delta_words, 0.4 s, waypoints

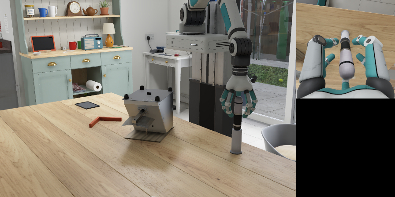R 345 398 1335, -1 100 0, -24 0 -97, 67, tips 0 -42 147, 39 -13 147, 25 33 147, -24 33 146, -39 -13 146. Base. Camera 571, -1 24 97, 100 2 0

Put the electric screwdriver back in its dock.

R up 73 away 1 tipaway 0 open 2t500499500i501500500m501501500r499501500l499500500 B500500500
